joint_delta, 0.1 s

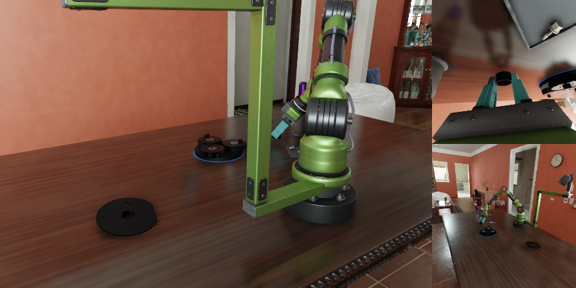R joints 51 40 7 102 38 48 -129, 414 -244 795, 50 30 -81, -52 86 0, 33. Camera -494 604 1175, 80 -51 -33, -54 -84 0

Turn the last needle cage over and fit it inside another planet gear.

R500503501499503497499467
